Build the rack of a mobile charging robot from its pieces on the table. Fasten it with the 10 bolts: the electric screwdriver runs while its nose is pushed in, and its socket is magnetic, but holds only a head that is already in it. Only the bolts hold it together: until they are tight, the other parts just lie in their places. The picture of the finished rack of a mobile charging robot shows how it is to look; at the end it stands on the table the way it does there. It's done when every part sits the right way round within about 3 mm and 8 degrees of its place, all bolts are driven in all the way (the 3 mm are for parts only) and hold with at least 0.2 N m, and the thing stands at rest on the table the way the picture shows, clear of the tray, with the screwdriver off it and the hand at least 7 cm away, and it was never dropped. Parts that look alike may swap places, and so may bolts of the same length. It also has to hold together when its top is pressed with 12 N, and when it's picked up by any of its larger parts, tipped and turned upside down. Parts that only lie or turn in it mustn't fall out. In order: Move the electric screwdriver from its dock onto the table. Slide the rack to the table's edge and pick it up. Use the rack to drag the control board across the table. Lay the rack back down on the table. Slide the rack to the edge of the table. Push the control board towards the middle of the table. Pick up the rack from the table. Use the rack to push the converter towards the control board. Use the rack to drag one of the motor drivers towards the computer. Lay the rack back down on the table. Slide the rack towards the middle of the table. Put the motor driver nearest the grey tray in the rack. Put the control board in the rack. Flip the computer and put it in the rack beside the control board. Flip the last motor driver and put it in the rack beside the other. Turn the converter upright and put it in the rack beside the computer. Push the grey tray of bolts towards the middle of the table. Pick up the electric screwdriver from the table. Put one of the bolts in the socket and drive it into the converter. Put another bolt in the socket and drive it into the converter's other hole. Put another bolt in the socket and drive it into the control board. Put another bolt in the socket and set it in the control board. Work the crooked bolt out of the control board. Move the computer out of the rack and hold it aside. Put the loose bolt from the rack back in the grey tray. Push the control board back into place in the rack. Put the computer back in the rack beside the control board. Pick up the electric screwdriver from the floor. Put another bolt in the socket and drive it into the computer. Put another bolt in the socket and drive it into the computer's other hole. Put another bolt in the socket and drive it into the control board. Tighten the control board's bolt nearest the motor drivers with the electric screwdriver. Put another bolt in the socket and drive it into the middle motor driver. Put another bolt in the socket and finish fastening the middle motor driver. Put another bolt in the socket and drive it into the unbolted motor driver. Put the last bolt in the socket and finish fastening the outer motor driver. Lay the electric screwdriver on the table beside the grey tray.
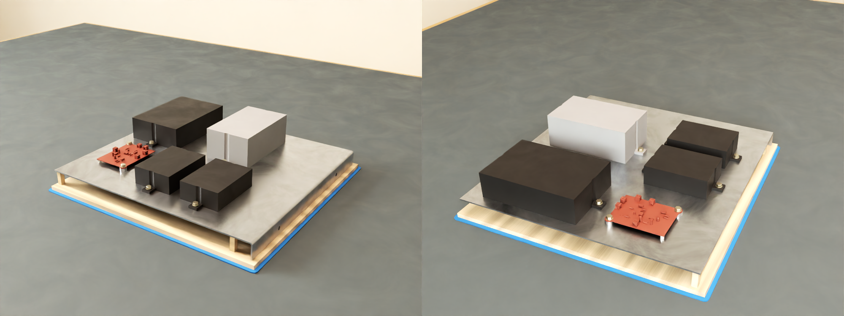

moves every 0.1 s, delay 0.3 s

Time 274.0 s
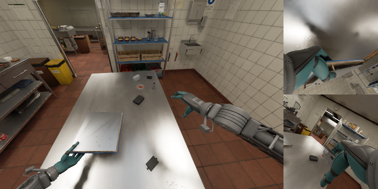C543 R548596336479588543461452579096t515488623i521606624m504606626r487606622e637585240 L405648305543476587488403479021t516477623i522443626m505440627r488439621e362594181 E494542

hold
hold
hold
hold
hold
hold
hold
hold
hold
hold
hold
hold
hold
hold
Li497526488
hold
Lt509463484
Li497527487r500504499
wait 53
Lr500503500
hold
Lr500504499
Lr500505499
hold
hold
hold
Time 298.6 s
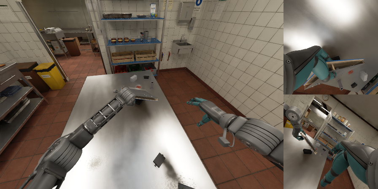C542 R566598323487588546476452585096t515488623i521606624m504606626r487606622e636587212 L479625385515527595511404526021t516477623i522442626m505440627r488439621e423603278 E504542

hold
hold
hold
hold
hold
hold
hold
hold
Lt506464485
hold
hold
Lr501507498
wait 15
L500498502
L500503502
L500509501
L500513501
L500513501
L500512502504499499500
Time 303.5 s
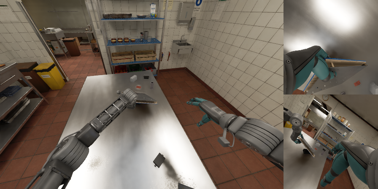C542 R566598323487588546476452585096t515488623i521606624m504606626r487606622e636587212 L479637385512542590517410540019t518476623i522442627m504441627r489441621e430602280 E504542

Li499528486
Lt502466486
Li499529486
hold
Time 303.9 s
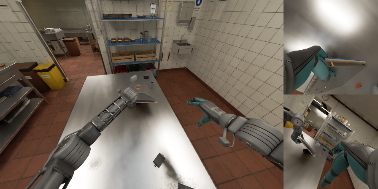C542 R566598323487588546476452585096t515488623i521606624m504606626r487606622e636587212 L479637385512544589519411542019t518475622i520441627m505441628r489442621e432600280 E504542

hold
Lt502466486
hold
hold
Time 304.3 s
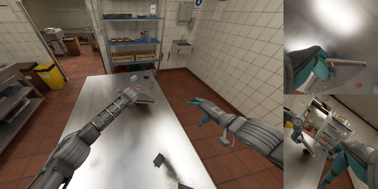C542 R566598323487588546476452585096t515488623i521606624m504606626r487606622e636587212 L479637385512544589519411542019t518475622i521441627m505441628r489441621e431600280 E504542

hold
Lt501466486
hold
hold
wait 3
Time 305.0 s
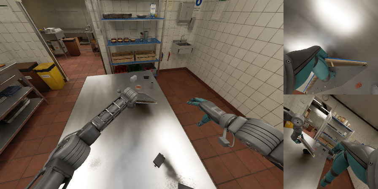C542 R566598323487588546476452585096t515488623i521606624m504606626r487606622e636587212 L479637385512544589519411542019t517475622i521441627m505441628r489441621e431600280 E504542

hold
Lm500518490
Lr500506498
hold
Lt501466486m496516491
Li498527487m496516492
Lr500507497
Lm499518491
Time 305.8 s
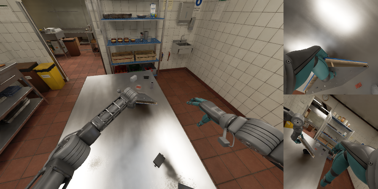C542 R566598323487588546476452585096t515488623i521606624m504606626r487606622e636587212 L479637385512544589519411542019t516476622i521442627m509441627r488441622e431600280 E504542

hold
hold
Lm503519490
hold
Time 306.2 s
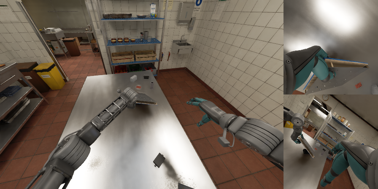C542 R566598323487588546476452585096t515488623i521606624m504606626r487606622e636587212 L479637385512544589519411542019t515475622i522442627m505441627r488440622e431600280 E504542

hold
Lm496516492
Lt503466486
hold
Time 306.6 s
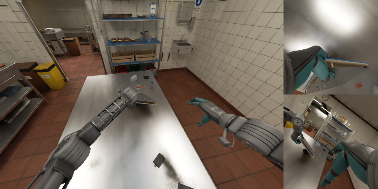C542 R566598323487588546476452585096t515488623i521606624m504606626r487606622e636587212 L479637385512544589519411542019t515476622i522442627m509441627r488440622e431600280 E504542

Lt505466487m500518491
hold
hold
hold
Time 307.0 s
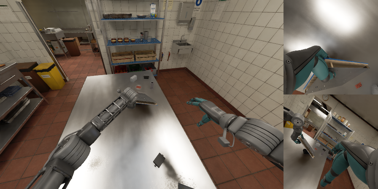C542 R566598323487588546476452585096t515488623i521606624m504606626r487606622e636587212 L479637385512545589519411542019t514476622i522442627m504441627r487440622e431600280 E504542

Lm496517492
Lm496517491
hold
Lt505465486m503518490
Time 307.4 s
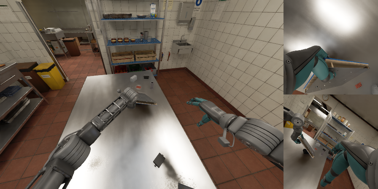C542 R566598323487588546476452585096t515488623i521606624m504606626r487606622e636587212 L479637385512544589519411542019t515476622i522443627m508441627r487440621e432600280 E504542

Lr501506498
Lm501517491
Lm495515493
Lm497516492
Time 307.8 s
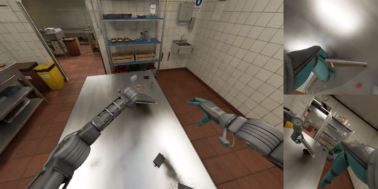C542 R566598323487588546476452585096t515488623i521606624m504606626r487606622e636587212 L479637385512544589519411542019t516476622i522443627m507442627r488441621e432600280 E504542

Lm502517491
hold
Lm499516492
hold
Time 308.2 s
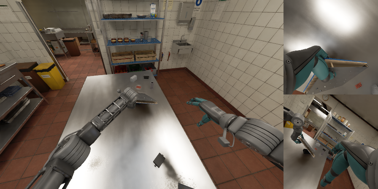C542 R566598323487588546476452585096t515488623i521606624m504606626r487606622e636587212 L479637385512545589519411542019t516476622i522443626m505442627r488442621e432600280 E504542

hold
hold
hold
hold
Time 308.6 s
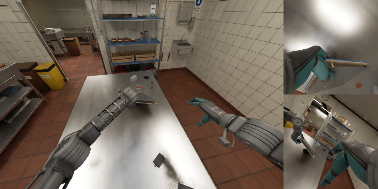C542 R566598323487588546476452585096t515488623i521606624m504606626r487606622e636587212 L479637385512545589519411542019t516476622i522443626m507442627r488442621e432600280 E504542

hold
L500498501498500500500
L500498501496500501500
L500497501495499502500r501507497
L500498500495499502500
L495498498496501502500
L487499493497503501500
L480499490499505501500
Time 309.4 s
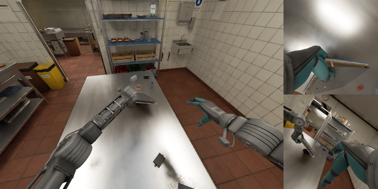C542 R566598323487588546476452585096t515488623i521606624m504606626r487606622e636587212 L479637385511549587520413546019t516476622i522443627m507442627r488442621e434598281 E504542

L478498487499505500500
L479498486499505500500
L480497487499504500500
L482498487499504500500r500506498
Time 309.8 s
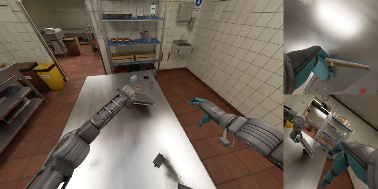C542 R566598323487588546476452585096t515488623i521606624m504606626r487607622e636587212 L475637383513552585524415548018t516476622i522443627m507442627r488441621e430599280 E504542

L483497487
L487498490499502500500
Lr501507497
Li498527486
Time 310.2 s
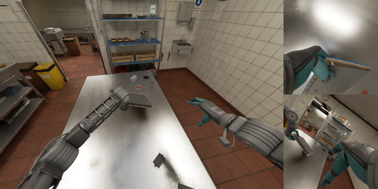C542 R566598323486588546476452585096t515488623i521606624m504606626r487606622e636587212 L468636378519552583527416547018t517476622i522442627m506442627r488442621e418603278 E504542

hold
Lr500505498
hold
Lt501466487
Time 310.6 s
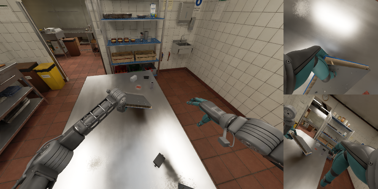C542 R566598323487588546476452585096t515488623i521606624m504606626r487606622e636587212 L465636375520552583528416546018t518476622i521442627m506443627r488443621e414604276 E504542

Li500528486
Lt500467487
hold
hold
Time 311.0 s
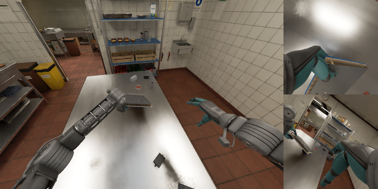C542 R566598323487588546476452585096t515488623i521606624m504606626r487606622e636587212 L465636375520553583528416547018t518475622i520442627m506443627r488444621e414604276 E504542

hold
Lt499467487
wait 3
Lt499467487r501505498
hold
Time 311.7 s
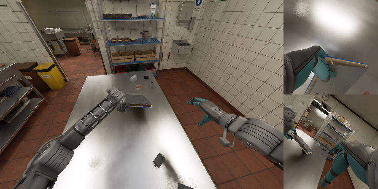C542 R566598323487588546476452585096t515488623i521606624m504606626r487606622e636587212 L465636375520553583528416547018t518475622i520442627m506443627r488444621e414604276 E504542

hold
Lt499467487i499528486r501504498
hold
Lt498467487
hold
L499498499r500505498
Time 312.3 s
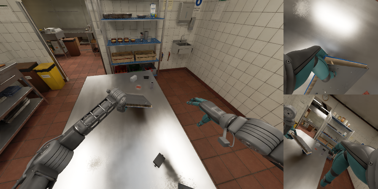C542 R566598323487588546476452585096t515488623i521606624m504606626r487606622e636587212 L465636375520553583528416547018t517475622i521442627m506443627r489443621e414604276 E504542

hold
hold
hold
hold
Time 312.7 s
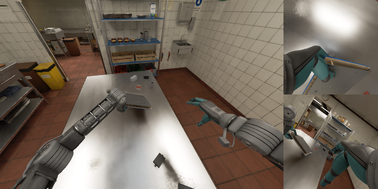C542 R566598323487588546476452585096t515488623i521606624m504606626r487606622e636587212 L465636375520553583528416547018t516475622i522442627m506442627r489442621e414604276 E504542

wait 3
Lt501467487
hold
hold
Lm498516491
hold
Lm500516492
Lm503515493
hold
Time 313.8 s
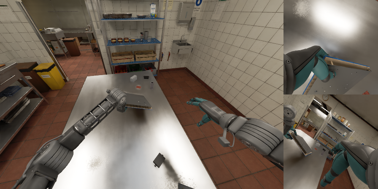C542 R566598323487588546476452585096t515488623i521606624m504606626r487606622e636587212 L465636375520553583528416547018t516475622i522442627m503442627r488442621e414604276 E504542

Lm501516492
hold
hold
hold
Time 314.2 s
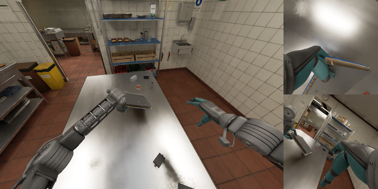C542 R566598323487588546476452585096t515488623i521606624m504606626r487606622e636587212 L465636375520553583528416547018t516475622i522442627m504442627r488442621e414604276 E504542

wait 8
L499496500503499499500
L499495499505500498500
L499495499505500497500
L499494499506500496500t501467487
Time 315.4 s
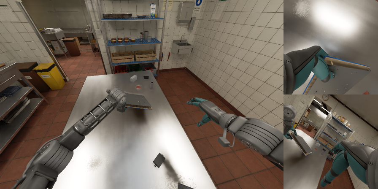C542 R566598323487588546476452585096t515488623i521606624m504606626r487606622e636587212 L465636375520552583528416547018t516475622i522442627m503442627r488442621e414604276 E504542

L499493500506500496500
L498493499506500496500i497526487
L498494499507500496500t502465486
L499494499507500496500
